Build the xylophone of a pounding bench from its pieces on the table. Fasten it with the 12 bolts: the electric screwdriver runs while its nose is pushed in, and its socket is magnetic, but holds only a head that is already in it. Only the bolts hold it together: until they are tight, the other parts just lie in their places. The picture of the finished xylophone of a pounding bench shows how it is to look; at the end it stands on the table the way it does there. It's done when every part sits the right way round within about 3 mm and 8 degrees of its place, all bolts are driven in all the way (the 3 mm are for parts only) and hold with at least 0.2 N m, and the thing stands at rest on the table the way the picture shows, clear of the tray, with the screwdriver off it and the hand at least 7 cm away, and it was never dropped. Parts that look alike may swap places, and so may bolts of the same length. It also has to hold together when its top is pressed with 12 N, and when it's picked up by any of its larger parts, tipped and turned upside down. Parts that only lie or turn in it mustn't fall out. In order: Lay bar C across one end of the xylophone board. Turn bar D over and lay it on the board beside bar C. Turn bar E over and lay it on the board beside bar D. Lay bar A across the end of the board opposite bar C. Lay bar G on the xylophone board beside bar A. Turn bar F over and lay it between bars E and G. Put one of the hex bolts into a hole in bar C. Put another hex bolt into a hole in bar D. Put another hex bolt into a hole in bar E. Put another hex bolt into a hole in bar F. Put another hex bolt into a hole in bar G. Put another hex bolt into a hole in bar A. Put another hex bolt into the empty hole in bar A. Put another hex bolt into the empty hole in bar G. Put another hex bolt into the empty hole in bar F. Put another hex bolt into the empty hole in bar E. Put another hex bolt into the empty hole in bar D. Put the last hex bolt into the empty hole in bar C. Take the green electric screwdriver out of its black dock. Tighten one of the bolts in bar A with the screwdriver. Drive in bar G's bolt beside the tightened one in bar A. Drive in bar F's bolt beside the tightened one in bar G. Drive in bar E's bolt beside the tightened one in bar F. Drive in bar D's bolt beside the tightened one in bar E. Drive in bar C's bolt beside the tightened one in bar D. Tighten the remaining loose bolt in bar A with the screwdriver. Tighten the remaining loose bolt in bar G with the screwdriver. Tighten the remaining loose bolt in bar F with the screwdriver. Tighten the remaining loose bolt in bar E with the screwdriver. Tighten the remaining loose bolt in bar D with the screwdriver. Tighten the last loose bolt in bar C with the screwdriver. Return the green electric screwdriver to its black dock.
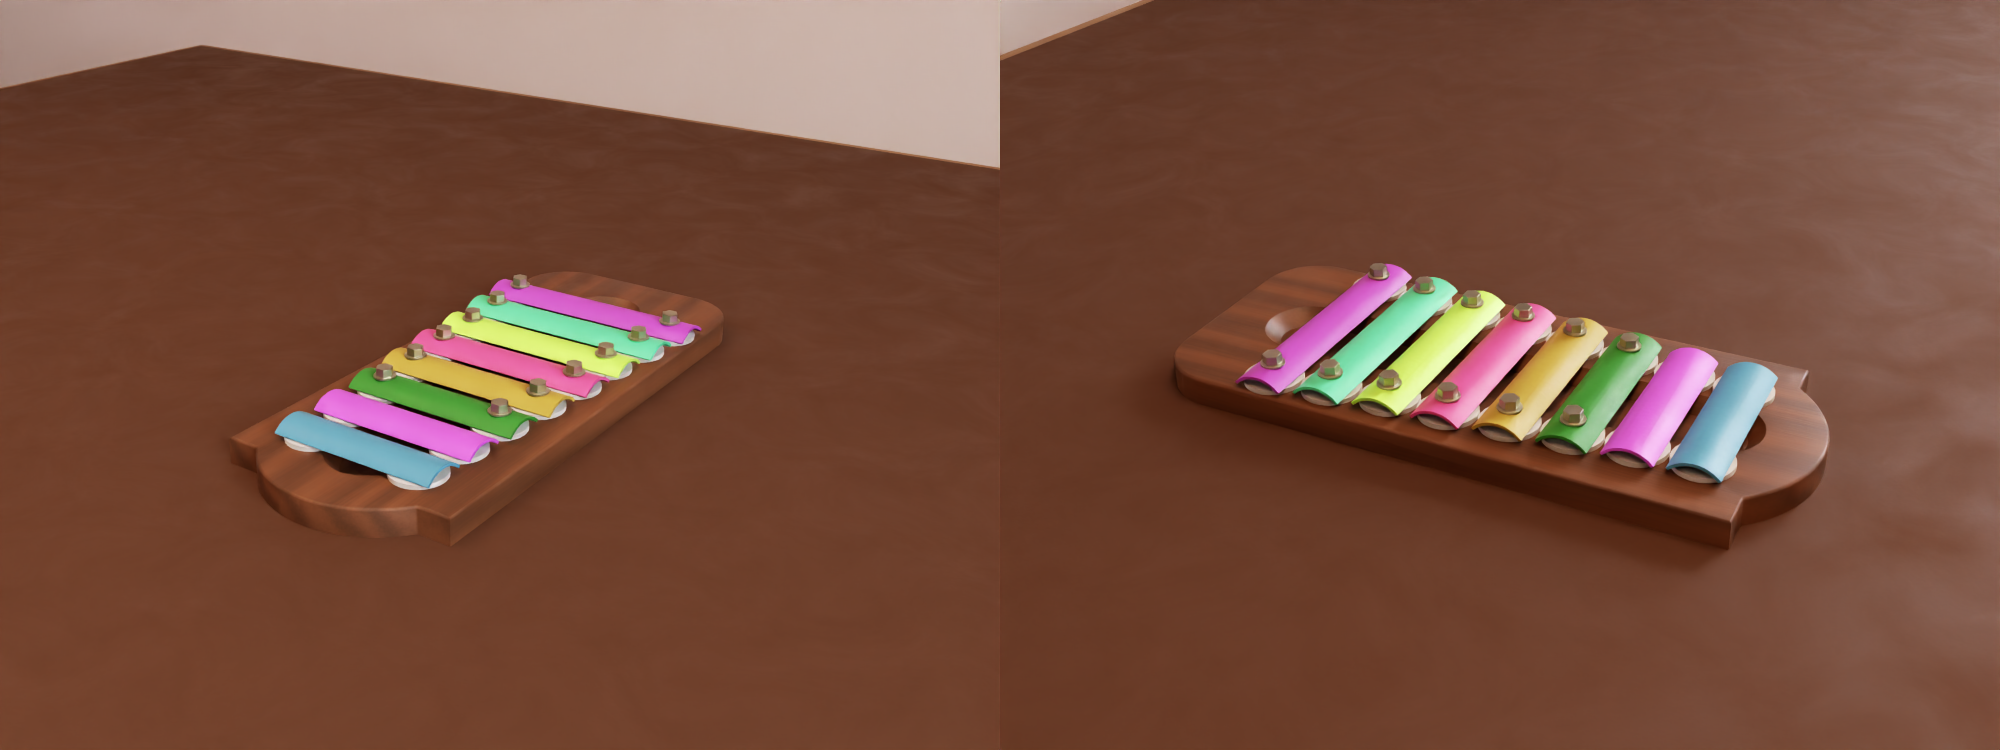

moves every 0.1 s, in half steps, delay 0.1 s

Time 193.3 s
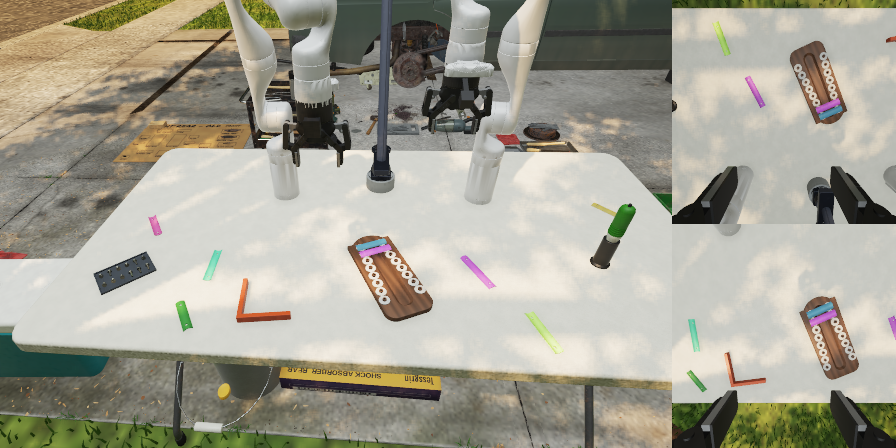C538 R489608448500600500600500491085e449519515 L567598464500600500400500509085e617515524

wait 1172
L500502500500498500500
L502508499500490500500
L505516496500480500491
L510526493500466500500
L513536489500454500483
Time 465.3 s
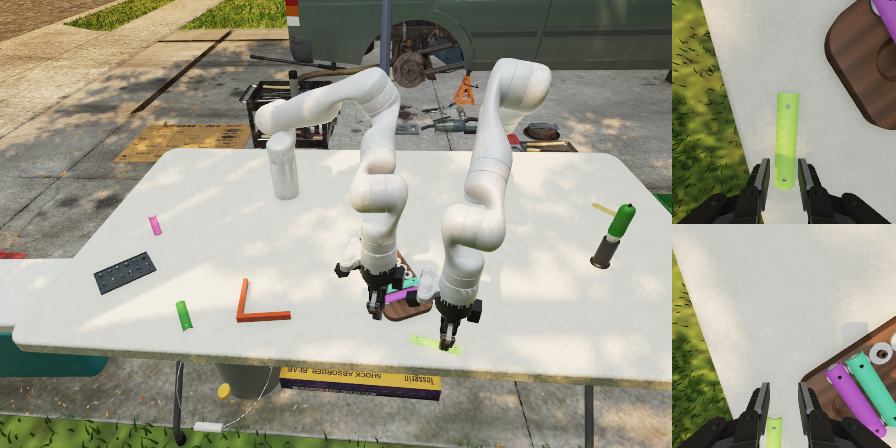C538 R521676401503600499529500596029e523579478 L557683385500600500529500596029e589565445

R544522467 L555498484e550498489
R541522471 L537498489499500503500
R531516473 L513500496
R522512482 L506500499500500500500
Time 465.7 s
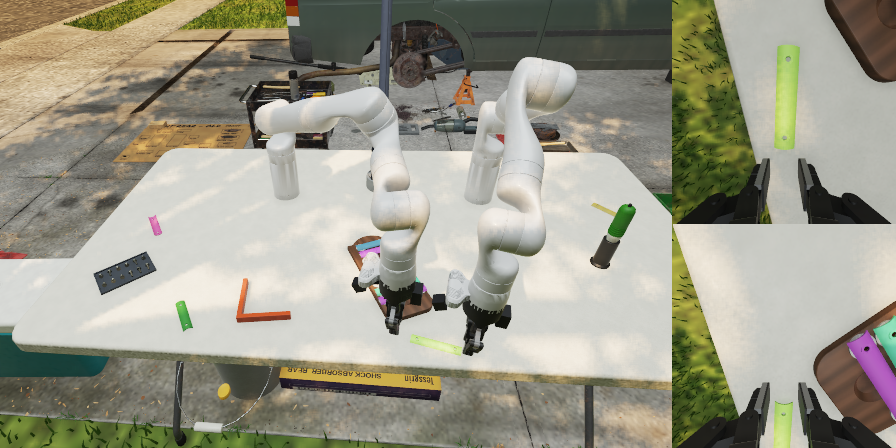C538 R531682393504600499529500596029e522588472 L570683381496600501529500596029e599565443

R511506490
R504504498 L500500500
hold
hold
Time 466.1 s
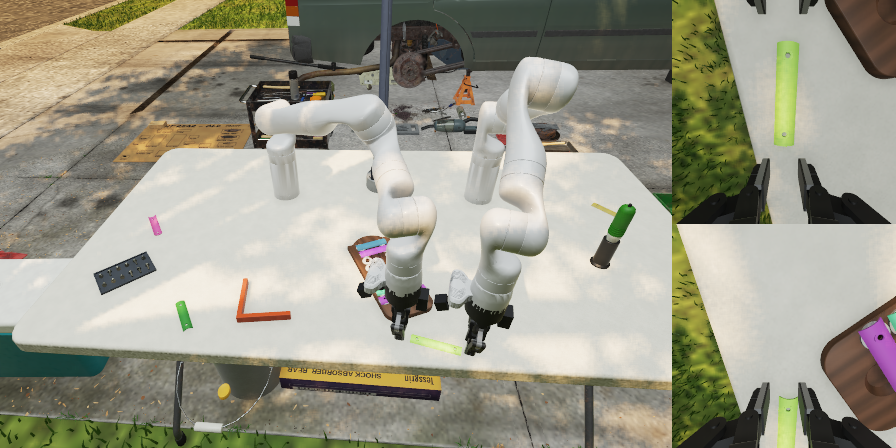C538 R533683392504600499530500596029e520591470 L570682381497600501529500596029e600564443

hold
hold
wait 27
R500500500500500500479 L500500500500500500480
R504502503500504500500 L502504499500502500500
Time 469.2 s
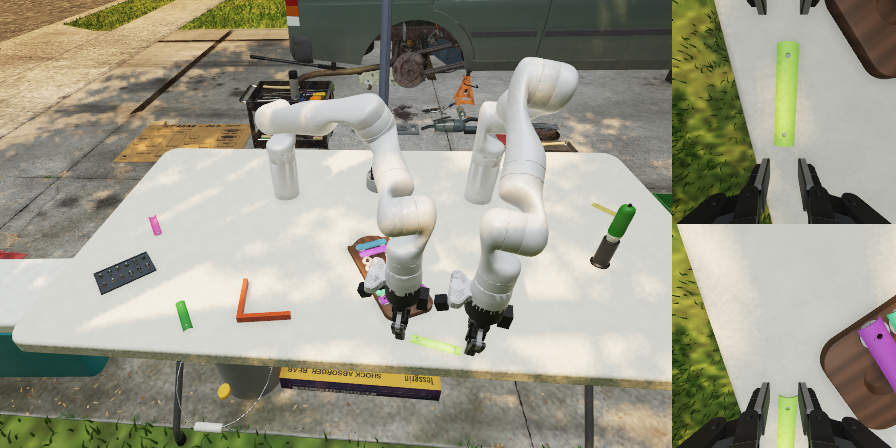C538 R534683392504600499529500596029e521591470 L570683381497600501529500596029e600564443

R508508503500506500500 L502510499500506500500
R512518505500506500500 L502518499500506500500
R507524505500506500500 L501522497500506500500
R504522505 L502522499
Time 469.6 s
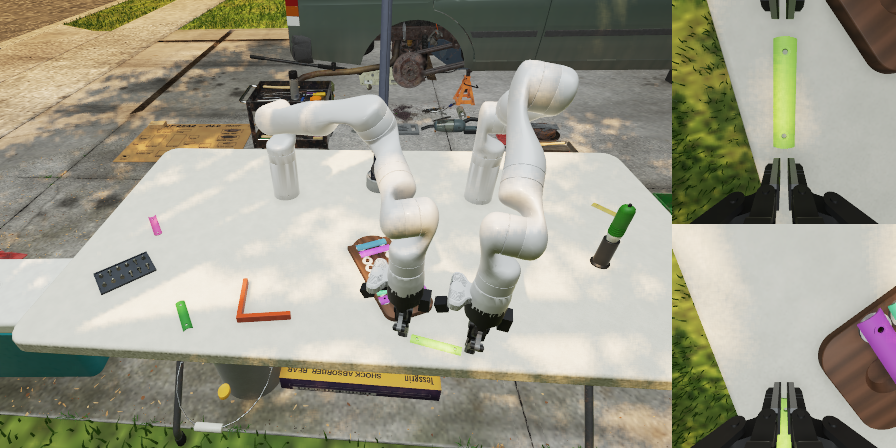C538 R535685392504600499533500594006e521592470 L570685380497600501533500595007e600566442

R503516501 L500516500
R505510497 L495508503
R509504496 L491504504
R511500495 L489502505
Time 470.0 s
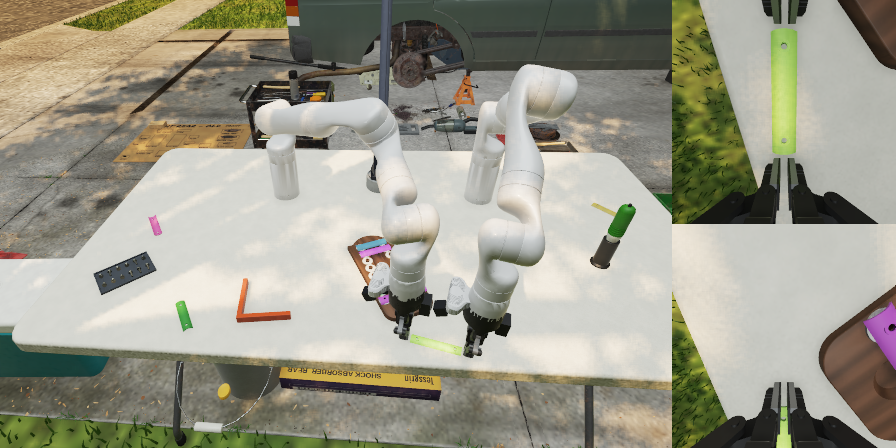C538 R536688392504600499534500594006e522594471 L570688381497600501534500594007e600567441

R508500498 L492498502
hold
R506498499
R506492499 L492492502
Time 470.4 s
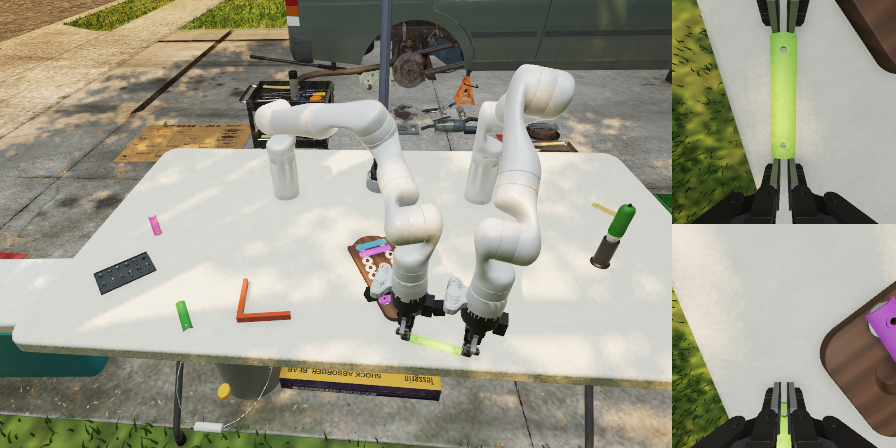C538 R537688392504600499534500594006e522595470 L569688381497600501533500594007e599567442

R506484499 L492486502
R506478499 L492482502
R506478499 L492484502
L492488502
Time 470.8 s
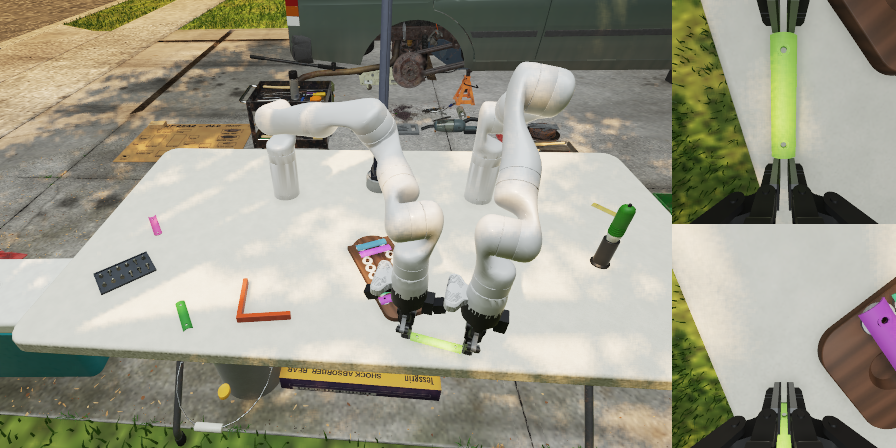C538 R537686392504600499534500594006e522594470 L569686381497600501533500594007e599566442

hold
hold
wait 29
R506494499 L493498504
R507488501 L493490504
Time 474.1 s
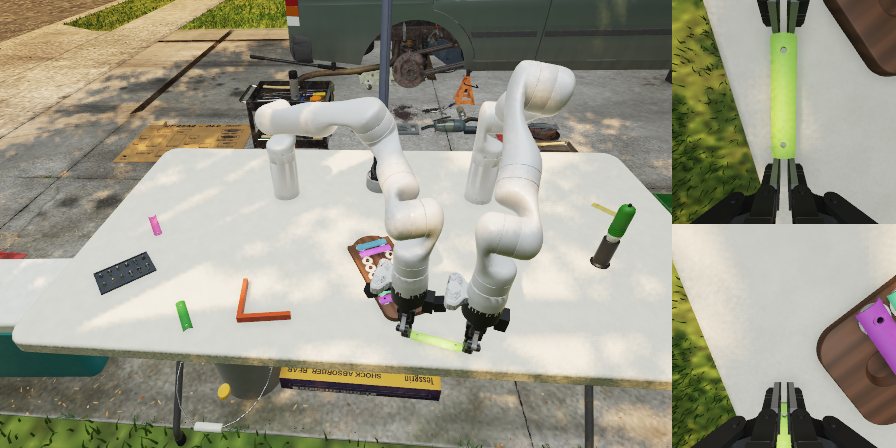C538 R537685392504600499534500594006e521593470 L569685381497600501533500594007e599566443

R504480505e505494506 L491482509
R501470511500496500500 L488472517501498502500
R494468521500492500500 L486472531501494502500
R488476530499484498500 L480478550501486502500
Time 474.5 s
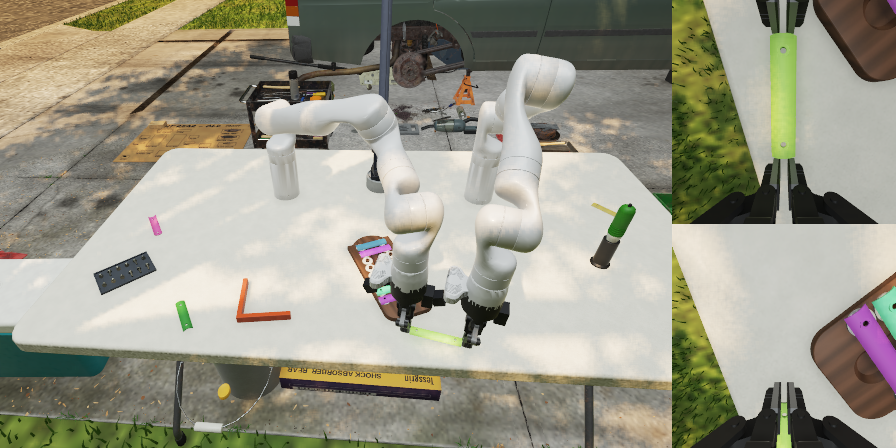C538 R536681394503600499533500595006e522592471 L569681383497600501532500595007e599563444

R482488540499478498500 L475490568501478502500
R477498549499474498500 L471496581500474500500
R478496551499470498500 L470496584500472500500
R476496552500470500500 L467496583501472502500
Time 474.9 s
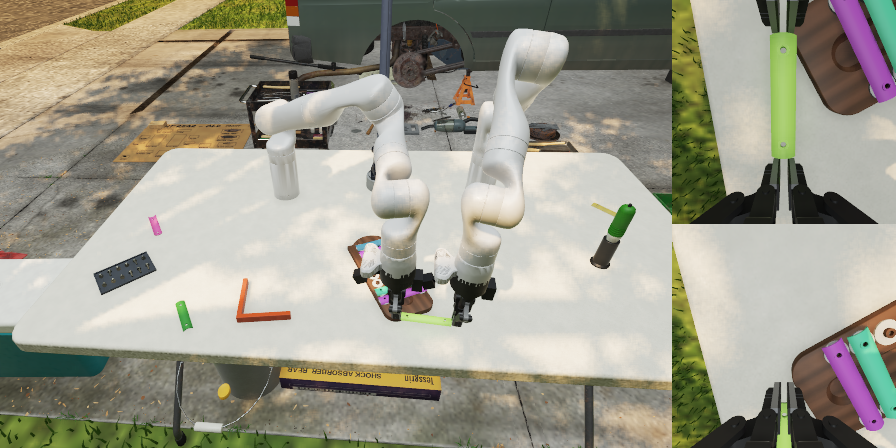C538 R532679401504600499520500598006e525583478 L566679395497600501519500598007e596554452

R479496553500470500500 L470500584501472502500
R482496554500470500500 L468498585501472502500e478462546
R480498554500470500500e510466538 L466496586500472500500
R482498554500472500500 L468496585500472500500
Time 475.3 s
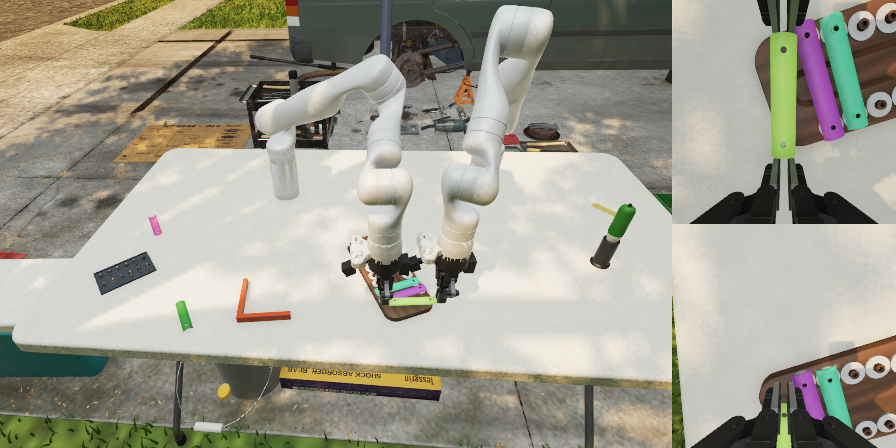C538 R525679412504600500496500600006e527575486 L559679414497600500495500600007e591545462

R482498554500472500500 L465498584501472502500
R484496550500472500500 L467498578501474502500
R485498547500474500500 L467498574500476500500
R490502543502478499500 L475502562500480500500
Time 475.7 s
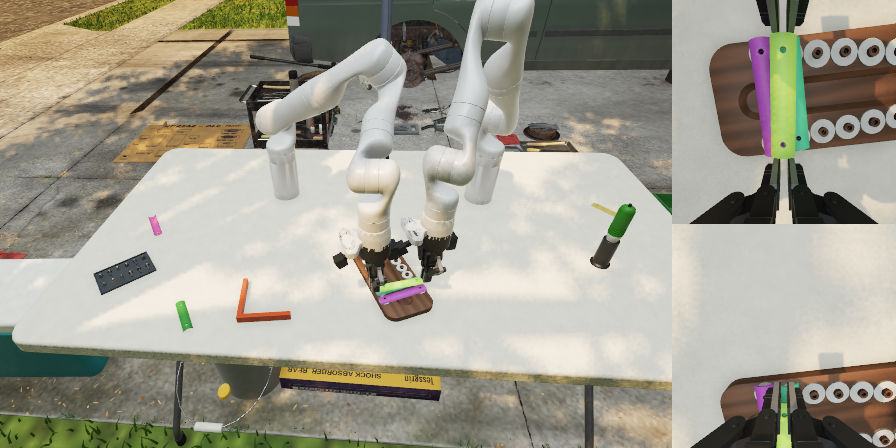C538 R520679422503600501477500597006e528568493 L554679431497600500476500597007e585539472

R493506535502484499500 L476506547499486503500
R497510526 L484508530499492503500
R500510518499496498500 L488508517
R503506512 L492506506
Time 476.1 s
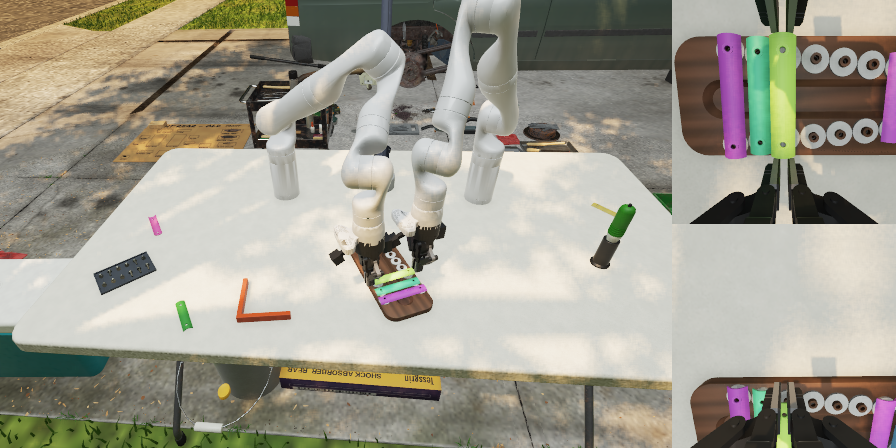C538 R518681428503600501468500595006e527564496 L550681440497600499467500594007e580537478

L494502501500500500500
hold
hold
hold
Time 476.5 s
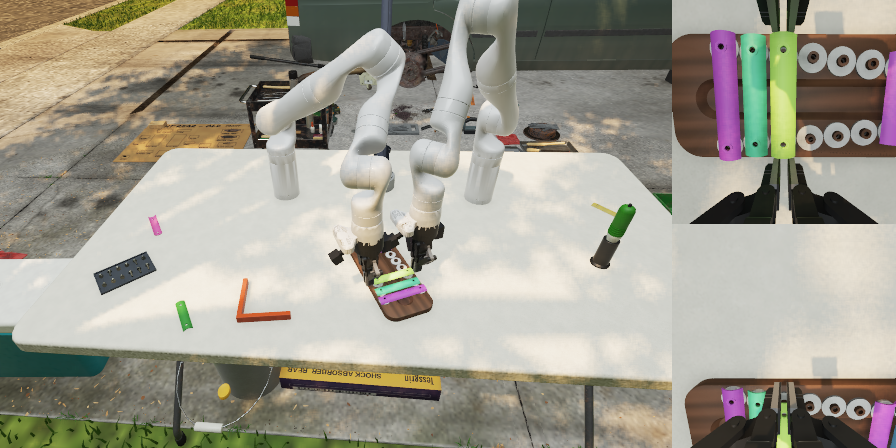C538 R518681429503600501467500595006e527563496 L550682441497600499467500594007e579537478

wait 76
R506500504
R506502504 L496500497
R508506503 L496502497
R508508503 L496506497
R506508504 L495506498
R506508504 L495506498
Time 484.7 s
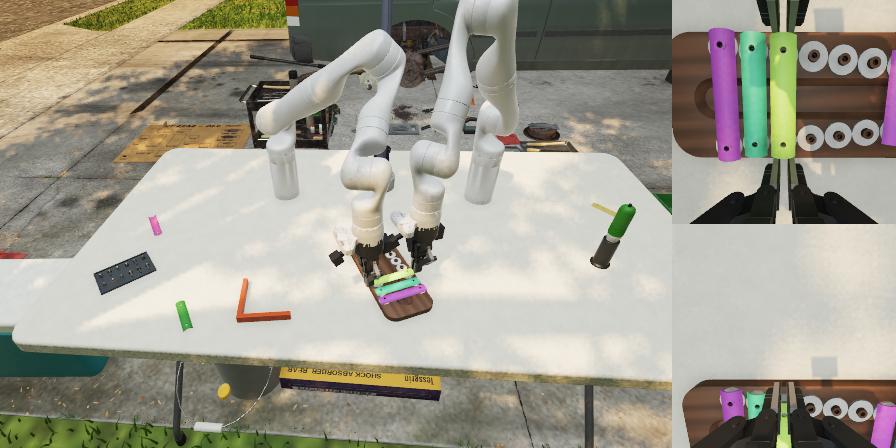C538 R518683429503600501467500595006e527564496 L550682441497600499467500594007e579538478

R506508504 L495506498
R505506502
hold
hold
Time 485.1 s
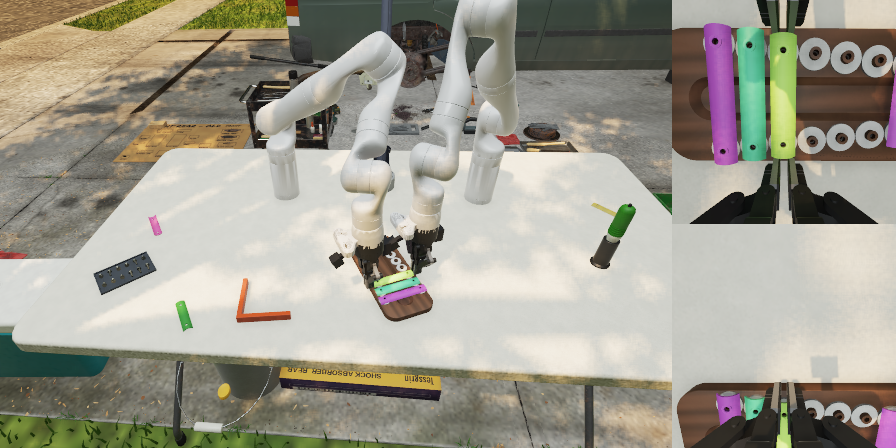C538 R518684429503600501467500595006e528565496 L550684441497600499467500594007e578538477

L496500497
R503500501 L499500498
R500500500 L502498499
R497500499e504506500 L504498500
R495500498 L507500501
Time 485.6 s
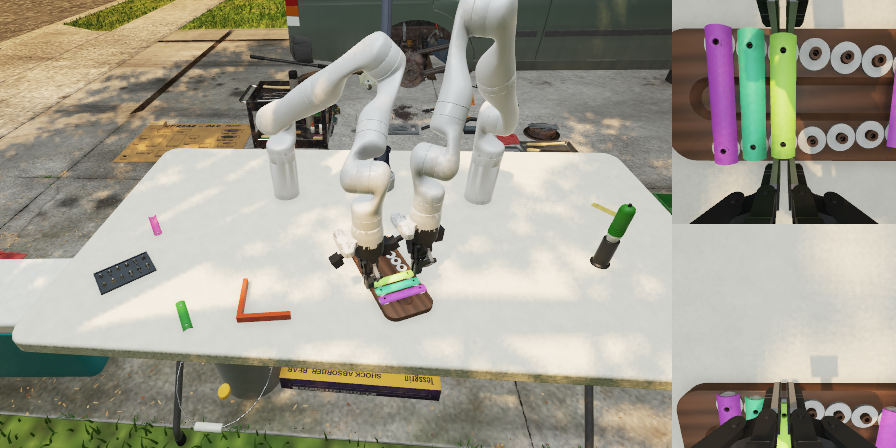C538 R518684429504600501467500594006e527565495 L550684441497600499467500594007e578538477

R490500498500500500513 L508500503500500500511
R490490498 L508490503e516492501
R492478497500500500523 L508478503500500500523
R496470497 L507472501
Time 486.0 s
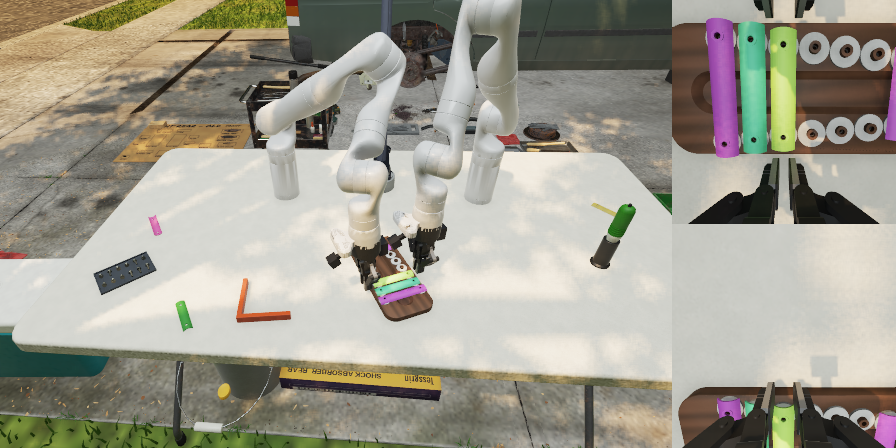C538 R516683429504600501467500594025e527565495 L552682441497600499467500594019e580537477

R495472498 L505472502
R496480500 L504482500
hold
L501502502
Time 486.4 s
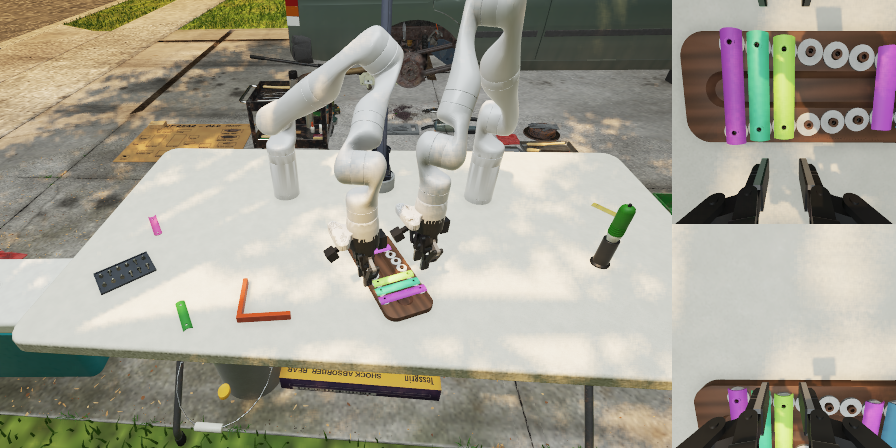C538 R515678428504600501467500594030e526562496 L553678441496600499467500594030e583534480

hold
hold
L500500500
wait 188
L500498500
R497490499500502500500 L503492501
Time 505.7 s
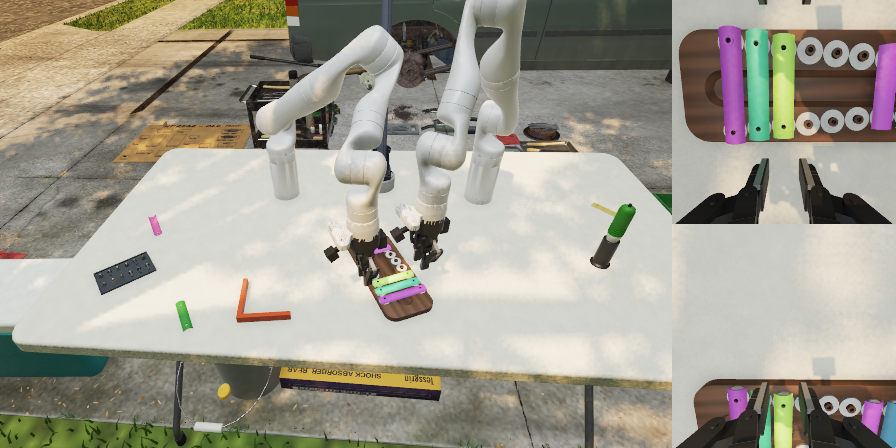C538 R515678428504600501467500594030e526562496 L553678442497600499467500594030e583534480

R492478497500504500504 L508484503
R470472493500510500500 L521482507
R442478491501520502507 L537484511
R414482489501530502500 L547490515
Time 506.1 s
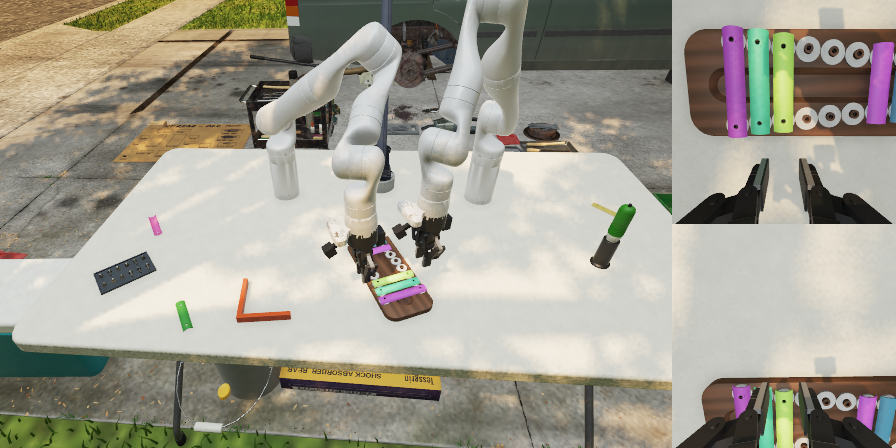C538 R513674428504600501470500595033e524560497 L555675442497600499467500594030e585533482

R406482486500534500503 L548496516
R399486485500534500500e469494468 L538500515
R399488485500534500500 L527500509
R399490485501536502500 L513498503
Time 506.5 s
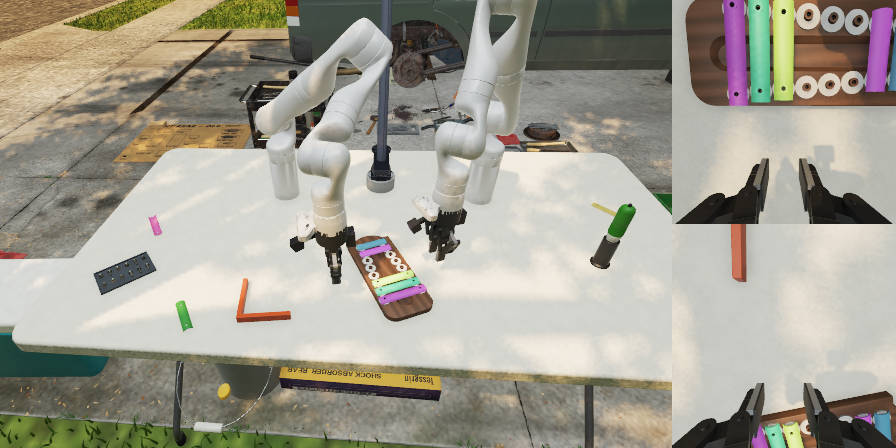C538 R494671425504600500493500600039e518557491 L564674445497600499467500594030e591529484

R399492485501536502500
R400496487501536502500e466508459
R400498487501536502503
R399500485501536502500
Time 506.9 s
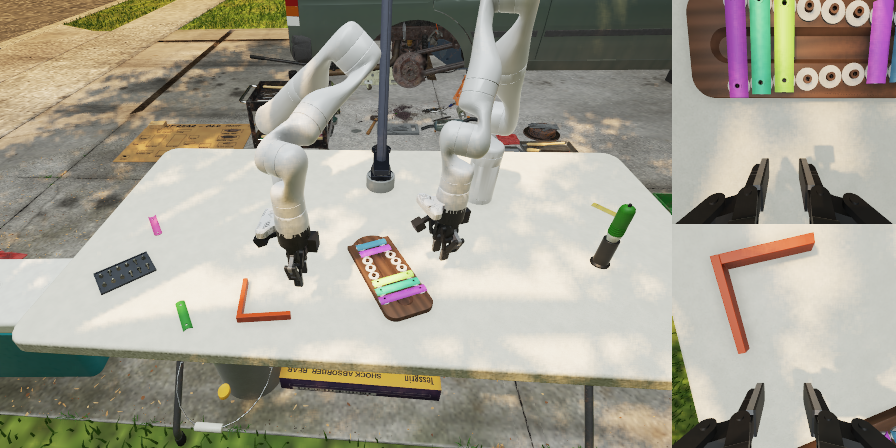C538 R473669422503600500519500598039e510557483 L566674446497600499467500594030e592529485

R397500481499536503504
R398502483500536500500e453520450
R401504484500534500500
R399506485501534502500
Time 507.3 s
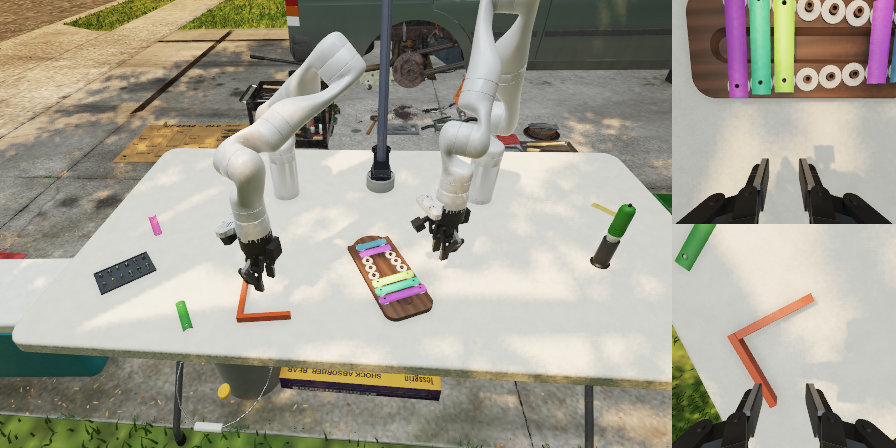C538 R452669419502600499544500590043e501561473 L566674446497600499467500594030e592529485

R402510486501534502500
R399514485500536500500
R399516485500536500500e436534451
R399516485500534500500
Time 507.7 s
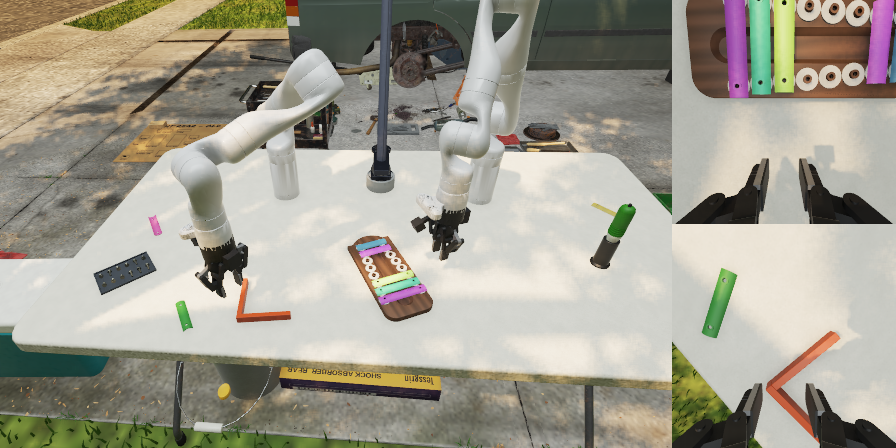C538 R430671416501600500565500576043e488566462 L566674446497600499467500594030e592529485

R402520486500534500500
R407522488501532502500
R422522487501528502500
R444518490498520501500e458530478
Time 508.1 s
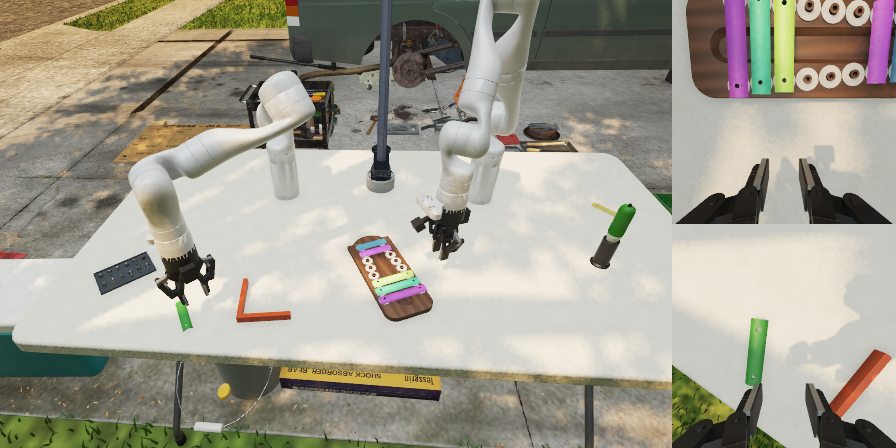C538 R412675413501600500581499559043e473573453 L566674446497600499467500594030e592529485

R459512493498514501500 L501500502
R482506495
hold
hold
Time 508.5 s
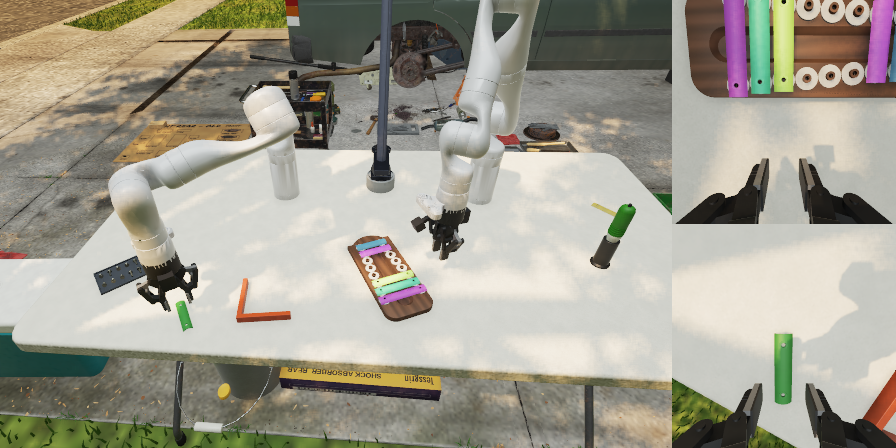C538 R401678411500600500588500548043e466578450 L566674446497600499467500594030e592529485

hold
R500500500
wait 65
R500502500500500500480
R500512500
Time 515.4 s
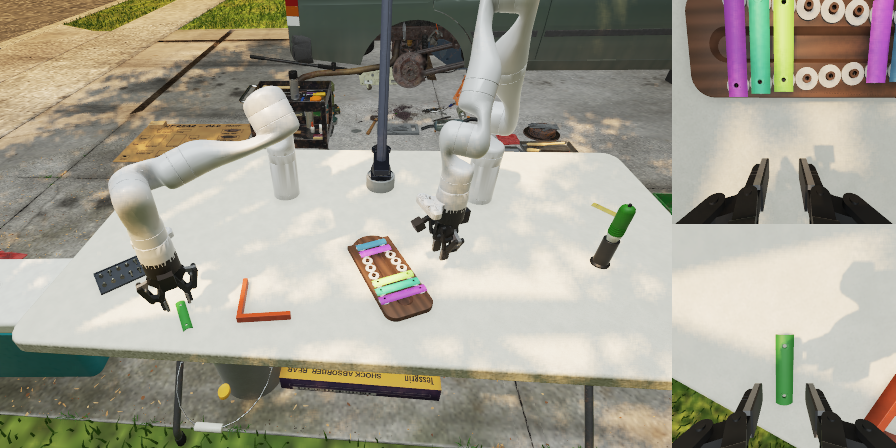C538 R401678411500600500588500548043e466578450 L566674446497600499467500594030e592529485

R501526502
R500542504500502500500
R499546503
R498538501
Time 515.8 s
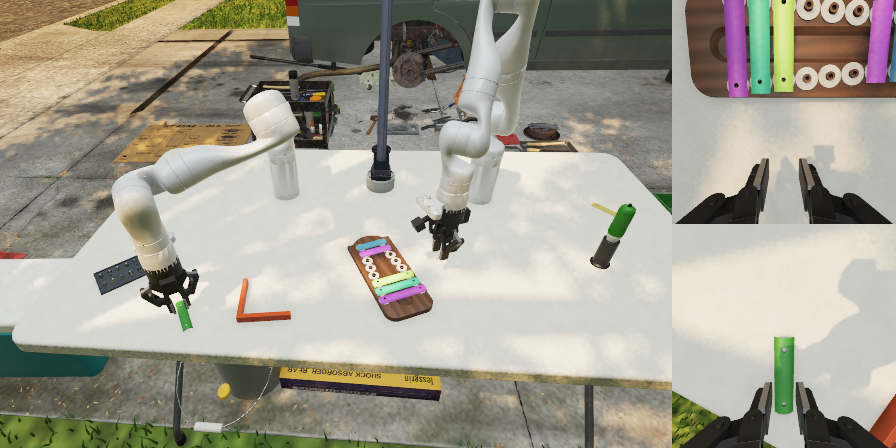C538 R401683411500600500588500548023e466580449 L566674446497600499467500594030e592529485

R500526500
R501512502
hold
hold
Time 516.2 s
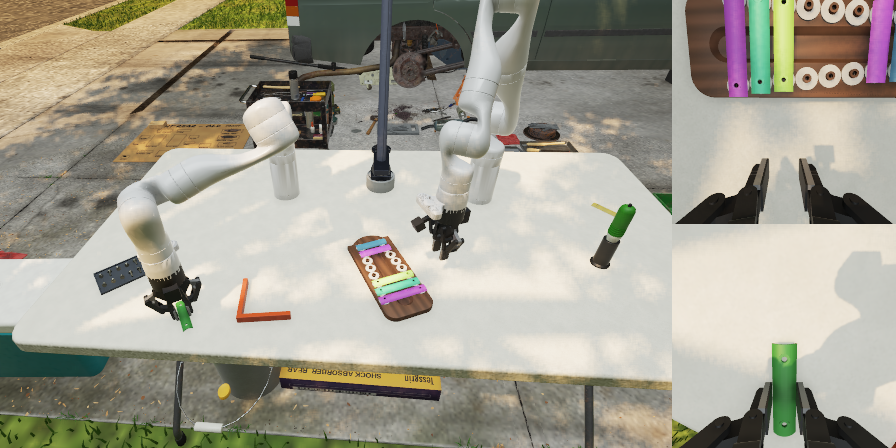C538 R401688412500600500588500547023e466583448 L566674446497600499467500594030e592529485

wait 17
L497500499
R505504511500496500500 L488498499500504500500
R509502518500494500500 L474498502500508500503
R508502516 L453496503500514500503
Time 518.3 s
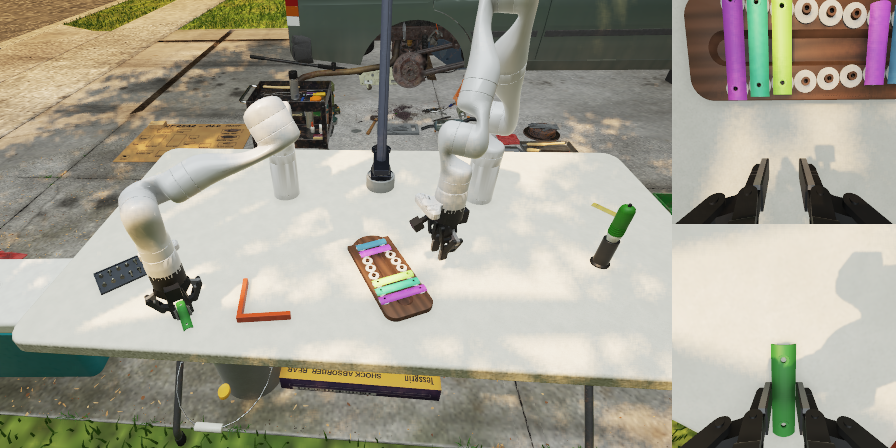C538 R401688412500600499588500548023e466582448 L565674446497600499468500595030e591529485

L433494504500518500503
R502502504 L416492506500524500495
L406492508500526500500
L402494508500528500500
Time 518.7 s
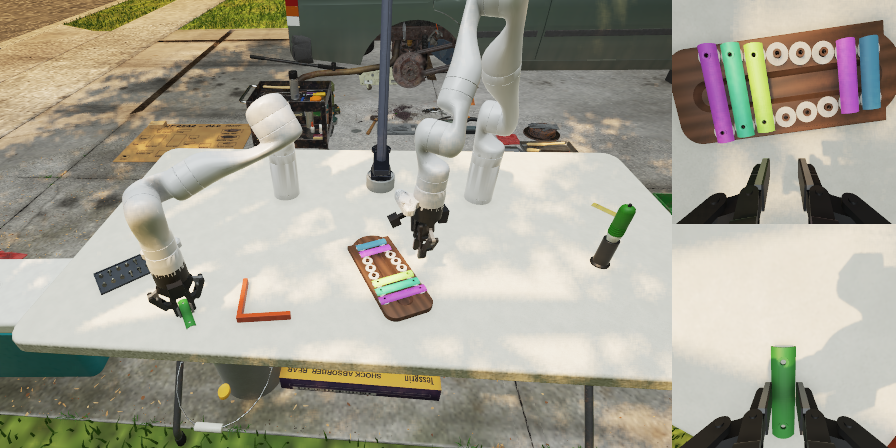C538 R402688414500600499587500550024e468581449 L550672447496600500483500599028e586531485

L401498506500528500500e457524490
L401502506500528500500
L401502506500528500500
L401504506500528500500
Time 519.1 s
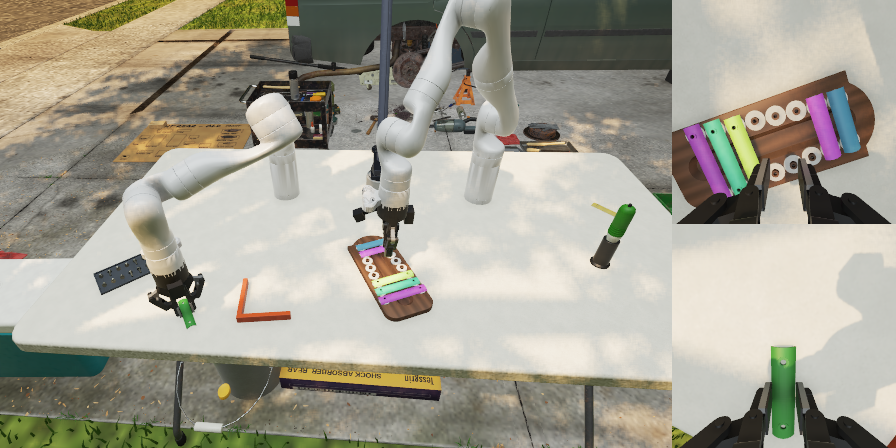C538 R402688414500600499587500550023e468581449 L532672448497600500501500600028e576536483

R502502504502498499500 L402506506500528500500
R513502522502492499500e516494505 L412508507500526500500
R525502546500484500500 L425506506499522503500
R534502561500478500500 L445506505501516502500
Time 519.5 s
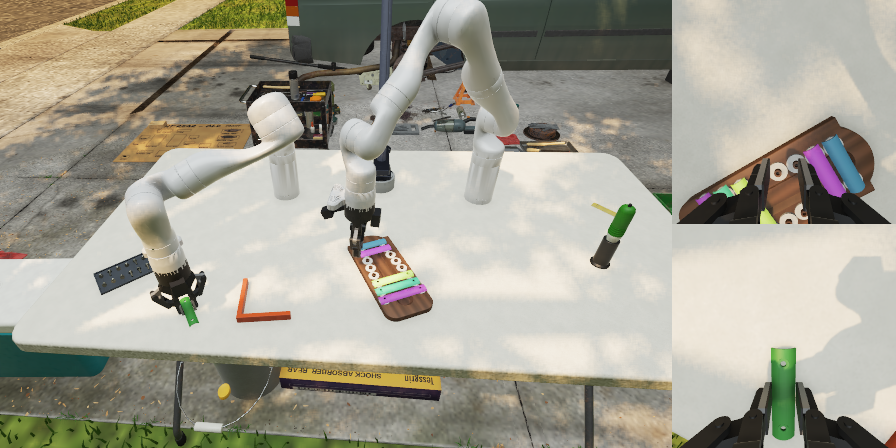C538 R403688417500600500585500553024e468581449 L510673450497600501522499597028e565543482

R539502570500476500500 L463504502500510500500
R541502574502474499500e540466527 L484504499
R542500575502474499500
R539500575503476501500
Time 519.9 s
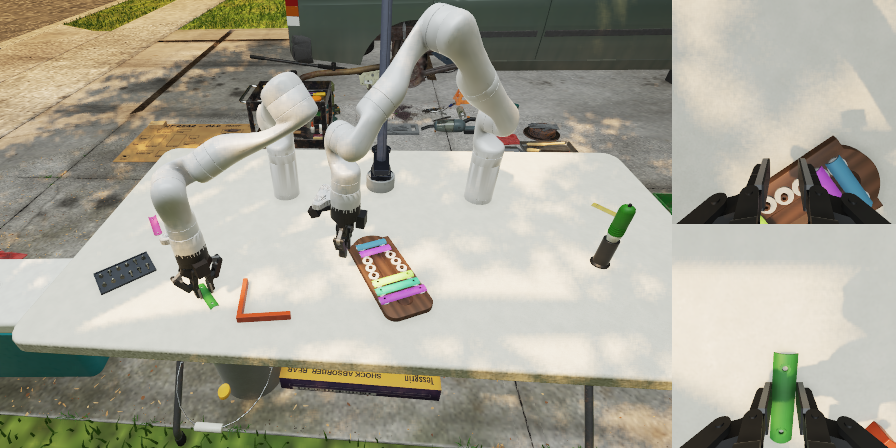C538 R411688431500600500574500567024e476573454 L503674450497600502529499596028e560547481

R541500574500476500500
R542500573500476500500 L500498500
R541500574500474500500e528466533
R547502568503474501500
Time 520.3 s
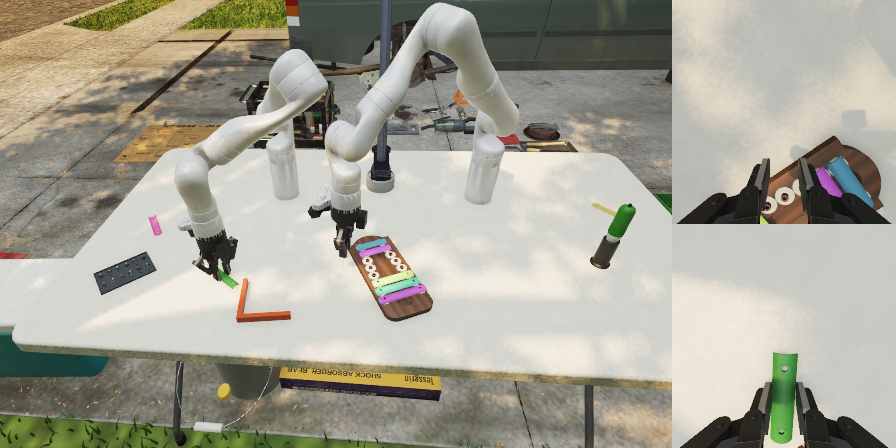C538 R420688447500600499561500579023e481564461 L503674450497600501528499596028e560547481

R548500566503474501500
R559500560502472499500
R561500557500472500500
R557502548500474500500
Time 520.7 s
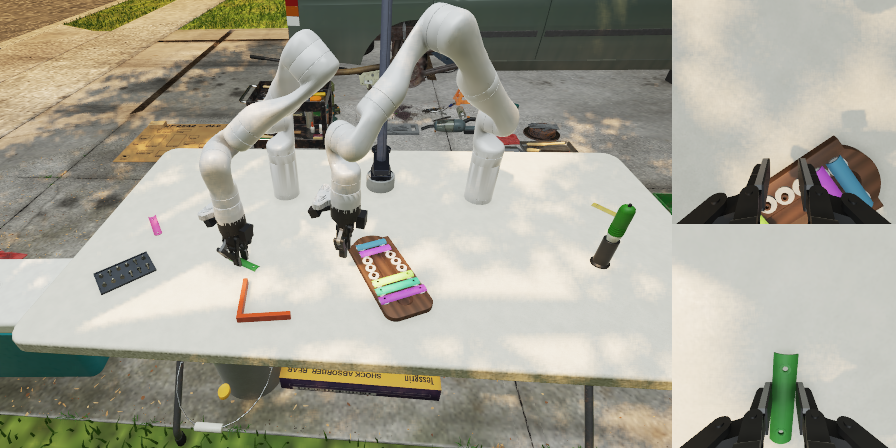C538 R429688459500600500546500589024e487557469 L503674450497600501528499596028e560547481

R549502541501478502500
R537502531503484501500
R526498521502488499504
R512490510
